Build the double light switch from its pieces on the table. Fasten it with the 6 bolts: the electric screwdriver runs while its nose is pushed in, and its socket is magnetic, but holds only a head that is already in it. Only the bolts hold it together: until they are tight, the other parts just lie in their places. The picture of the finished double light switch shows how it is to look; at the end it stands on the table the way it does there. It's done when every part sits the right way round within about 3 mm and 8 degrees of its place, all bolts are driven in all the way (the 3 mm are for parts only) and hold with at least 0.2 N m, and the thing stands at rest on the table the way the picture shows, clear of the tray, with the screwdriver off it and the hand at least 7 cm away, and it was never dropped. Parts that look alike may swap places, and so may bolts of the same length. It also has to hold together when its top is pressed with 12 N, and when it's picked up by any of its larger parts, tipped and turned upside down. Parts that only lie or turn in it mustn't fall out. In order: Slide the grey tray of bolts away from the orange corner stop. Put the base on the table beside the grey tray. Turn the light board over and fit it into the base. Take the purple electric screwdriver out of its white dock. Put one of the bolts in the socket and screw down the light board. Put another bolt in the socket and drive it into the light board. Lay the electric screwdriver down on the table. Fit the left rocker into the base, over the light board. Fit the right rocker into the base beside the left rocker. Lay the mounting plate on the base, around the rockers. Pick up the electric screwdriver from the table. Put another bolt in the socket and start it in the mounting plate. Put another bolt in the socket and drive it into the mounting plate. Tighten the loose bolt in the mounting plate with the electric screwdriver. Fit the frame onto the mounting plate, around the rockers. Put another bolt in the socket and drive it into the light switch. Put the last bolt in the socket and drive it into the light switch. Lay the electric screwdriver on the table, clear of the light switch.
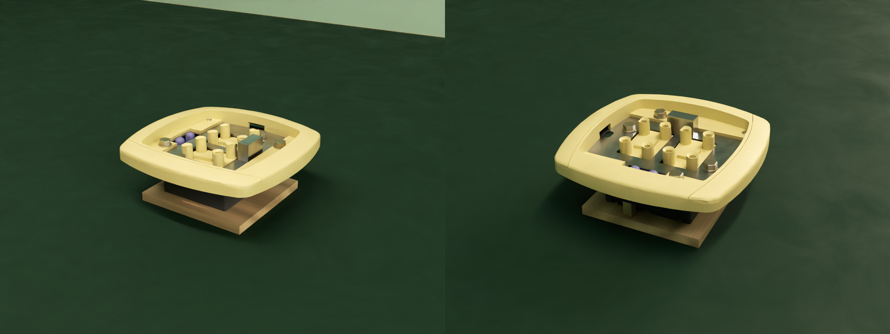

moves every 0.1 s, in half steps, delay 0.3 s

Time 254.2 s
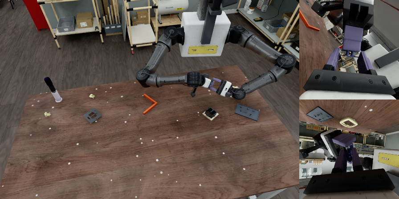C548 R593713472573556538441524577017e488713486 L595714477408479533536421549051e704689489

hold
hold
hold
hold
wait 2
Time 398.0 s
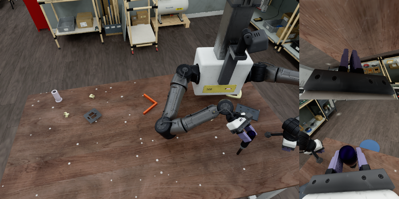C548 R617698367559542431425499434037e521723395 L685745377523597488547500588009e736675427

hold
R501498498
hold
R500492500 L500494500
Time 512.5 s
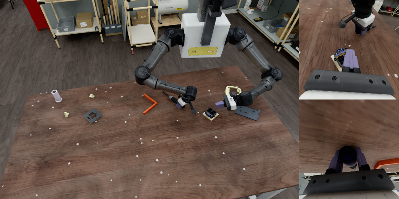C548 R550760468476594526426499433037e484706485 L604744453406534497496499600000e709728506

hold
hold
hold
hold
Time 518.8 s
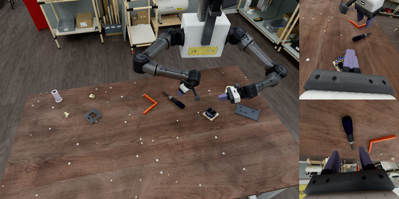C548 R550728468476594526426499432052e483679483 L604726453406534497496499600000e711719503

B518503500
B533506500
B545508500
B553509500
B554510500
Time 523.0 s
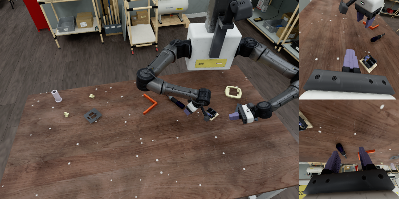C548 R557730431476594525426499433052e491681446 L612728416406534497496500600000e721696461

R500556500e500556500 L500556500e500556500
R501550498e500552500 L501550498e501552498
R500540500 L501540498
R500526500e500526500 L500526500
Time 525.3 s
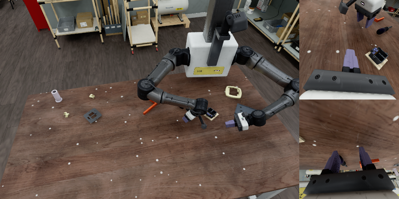C548 R557748431476594526426499432052e491699446 L612746416406534497496499600000e721714461

R449498504489510501500
R430498505485516502500
R416498509482518503500
R410498509480520503500
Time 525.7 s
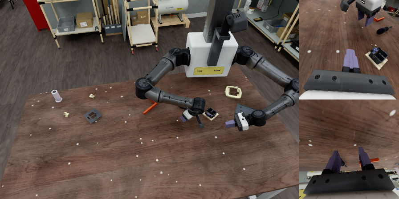C548 R551748432476595522423496436049e484699450 L612746416406534497496499600000e721714461

R408498509480520505500
R406498508480520505500e435492581
R406498508480520503500
R405496510480522503500
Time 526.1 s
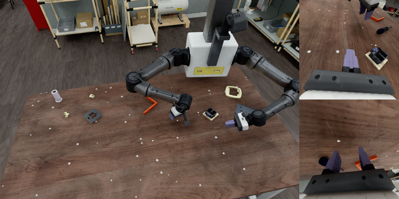C548 R532747434476596512415485450049e469699465 L612746416406534497496499600000e721714461

R405496510480522505500
R408500509480520505500e458502588
R408500509480520505500
R408500509480520505500
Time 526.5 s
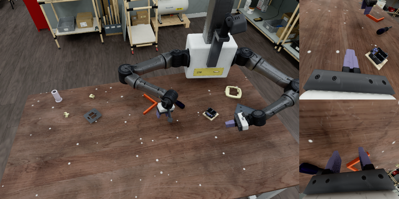C548 R511747435475597501408477467049e456699485 L612746416406534497496499600000e722715461

R405498510480520505500e474504588
R405496510480520503500
R404496507480522503500
R406496508480522505500
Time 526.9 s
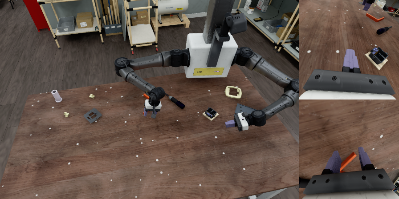C548 R490747438472595490405471486049e449700504 L612746416406534497496499600000e721714461

R408496509478520504500
R405498510478520504500
R405496510480520505500
R404496509480520505500
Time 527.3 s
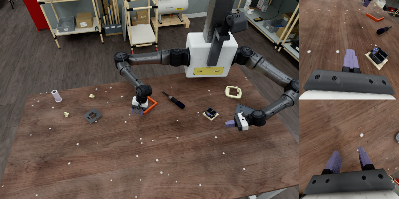C548 R470746439468593481405468506049e447702521 L612746416406534497496499600000e721714461

R404498507480522505500
R406500508480522503500
R407498510480520503500
R405498510480520505500
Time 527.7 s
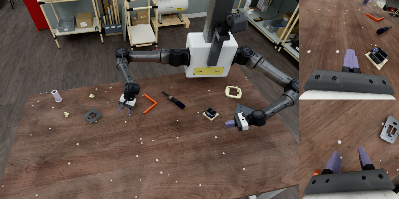C548 R449745441461588473409468525049e447703534 L612746416406534497496499600000e721714461

R404498509478520504500
R405498510478520504500e504508522
R405498510480522505500
R405500510480522505500
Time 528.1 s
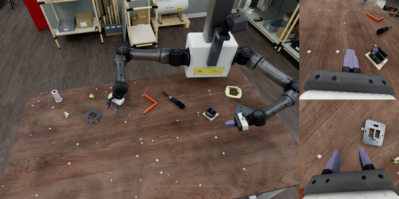C548 R428745443455582466415471544049e448703541 L612746416406534497496499600000e721714461

R405500510480520505500
R405500510478520504500e500508500
R405500510478520504500
R405502510480522503500
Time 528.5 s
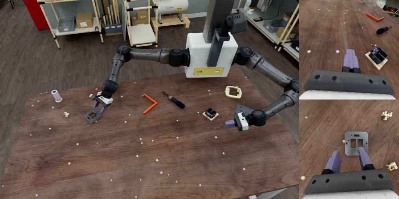C548 R407745446446575462424477561049e448704543 L612746416406534497496499600000e721714461

R408502509480522503500
R408506509480520505500
R407512510480520505500
R414518510480520503500
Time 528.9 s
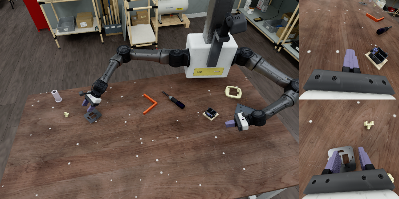C548 R386745448439568460435486575049e448705540 L612746416406534497496499600000e721715461

R425522507482516503500
R441520504487514502500
R460514501491510502500
R480508498
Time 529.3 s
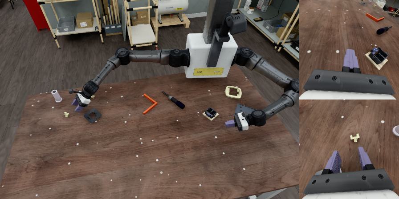C548 R367749451431561460447495584049e447705533 L612746416406534497496499600000e721715461

R494504498498502501500
hold
R501500498500500500500
hold
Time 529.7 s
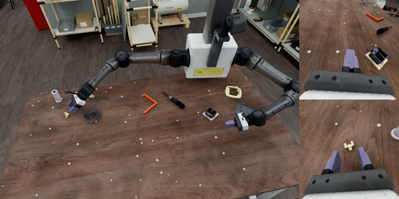C548 R361750451429558461451499587049e447705528 L612746416406534497496499600000e721715461

hold
hold
hold
hold
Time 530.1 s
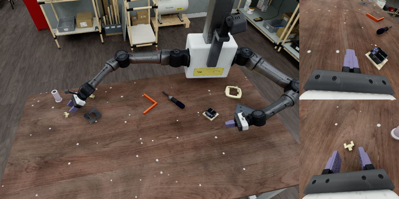C548 R361750451429558461451499587049e447705528 L612746416406534497496499600000e721715461

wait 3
R496504499
R489510495
R481516488
R472520483
R470522481
R470522481
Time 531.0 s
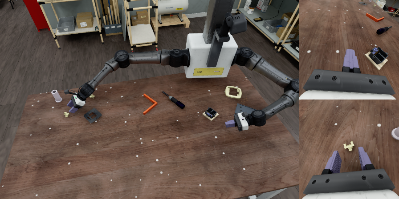C548 R359752450429558461451499587049e447705524 L612746417406534497496499600000e721715461

R475520486
R482514491
R489508495
R493506496
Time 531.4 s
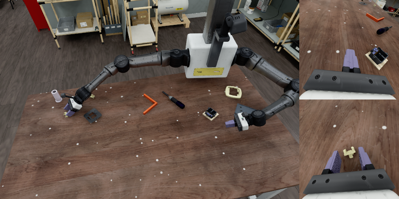C548 R353757446429558461451499587049e448708510 L612746416406534497496499600000e721715461

R494504498
hold
hold
hold
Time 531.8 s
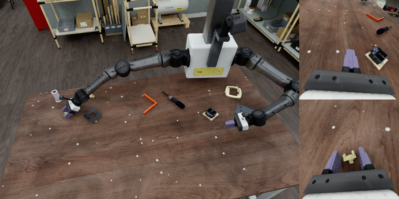C548 R351759445429558461451499587049e449710504 L612746416406534497496499600000e721715461

R500500500500498500495
hold
R500500500500500500500
R500500500500502500495
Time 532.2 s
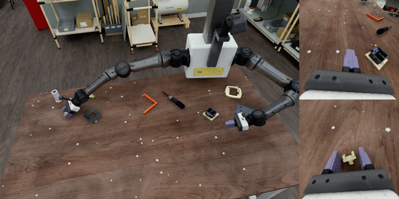C548 R351759445429558460450499587049e449710504 L612746416406534497496499600000e721715461

hold
R501500498500500500495
hold
R500500500500500500495
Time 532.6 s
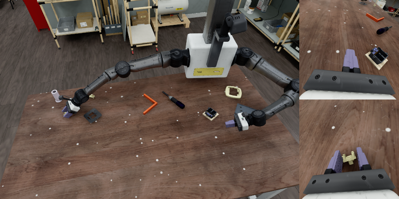C548 R350759445429558461451499587040e449710504 L612746416406534497496499600000e721715461

hold
hold
R500500500500500500505
hold
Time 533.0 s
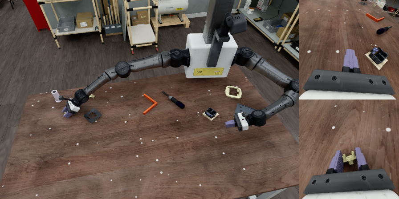C548 R351759445429558461451499587034e449710504 L612746416406534497496499600000e721715461

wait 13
R500500500500500500490
R501500498
R504498493
R512498487
R521498479
R531498465
R538498455
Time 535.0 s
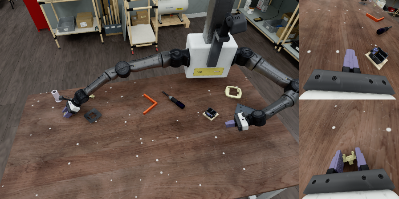C548 R351759444429558461451499587034e449709504 L612746416406534497496499600000e721715461

R544500450
R547500447
R549500446
R550500444
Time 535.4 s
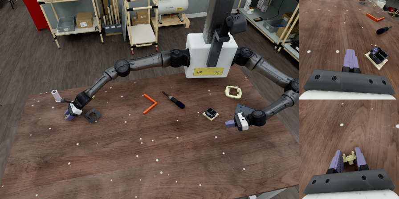C548 R358758436429558461451499587034e449707505 L612746416406534497496499600000e721715461

R548500443
R548500443
R547500445
R549500446e508492471
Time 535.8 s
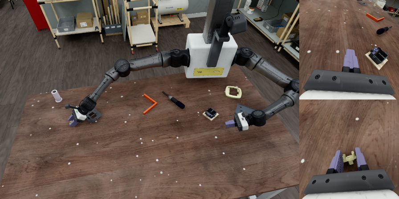C548 R369758424429558461451499587034e450707502 L612746416406534497496499600000e721715461

R549500448
R549500446
R549502446
R550500444
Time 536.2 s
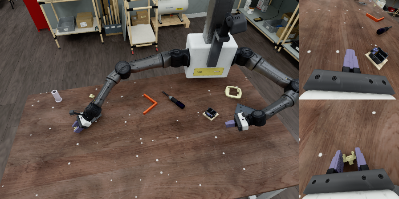C548 R380758412429558461451499587034e452706496 L612746416406534497496499600000e721714461

R549500446
R549500446
R549500446
R549500446
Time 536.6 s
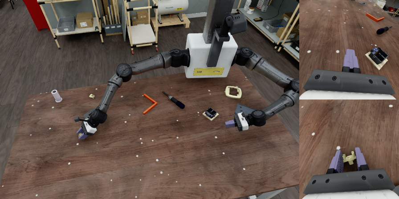C548 R390758400429558461451499587034e455706488 L612746416406534497496499600000e721715461

R549500446e526496453
R547500447
R543500452
R539502459
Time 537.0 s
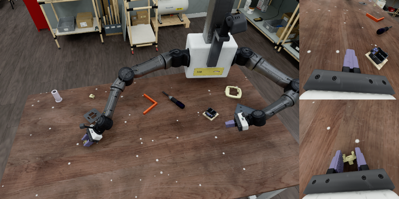C548 R401758388429558461451499587034e460706478 L612746416406534497496499600000e721714461

R530500467
R524502476
R516502482
R510500486
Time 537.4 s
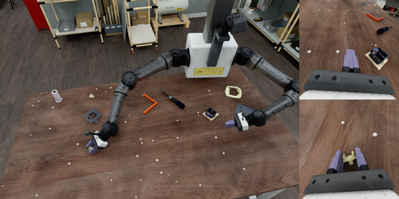C548 R410758378429558461451499587034e465707470 L612746416406534497496499600000e721714461

R507500492
R503500497500500500514
hold
R500500500
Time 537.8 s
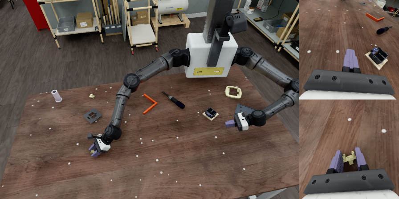C548 R413759374429558461451499587034e467708467 L612746416406534497496499600000e721714461

hold
hold
hold
R502498501
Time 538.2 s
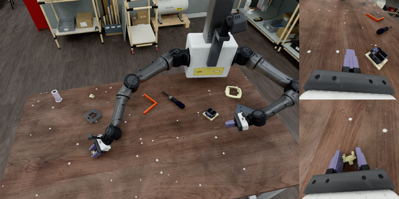C548 R414759374429558461451499587045e467708467 L612746416406534497496499600000e721714461

R507494504
R518486511
R532472520
R541466524
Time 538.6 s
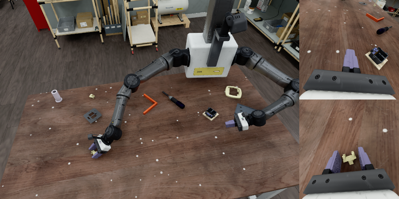C548 R414758374429558461451499587048e467707468 L612746416406534497496499600000e721714461

R538468521
R528476517
R514488508
hold
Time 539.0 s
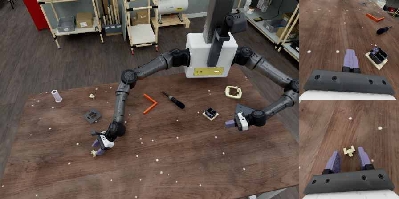C548 R421753378429558461451499587048e461702476 L612746416406534497496499600000e721714461

hold
hold
hold
hold
hold
